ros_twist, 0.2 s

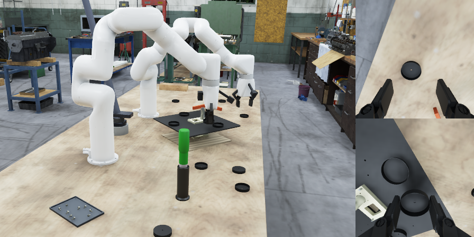R 464 -72 140, 0 4 -100, 23 -97 -4, 51. L 609 444 82, 0 -2 -100, -87 -50 0, 74. Camera 630 -1581 596, -19 94 -29, 98 21 2

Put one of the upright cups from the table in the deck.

right_twist: {linear: {x: 0.001, y: -0.009, z: -0.054}, angular: {x: -0.12, y: -0.01, z: 0.08}}
right_gripper: {position: 0.042}
left_twist: {linear: {x: 0.020, y: 0.042, z: -0.072}, angular: {x: 0.03, y: 0.00, z: 0.01}}
left_gripper: {position: 0.077}
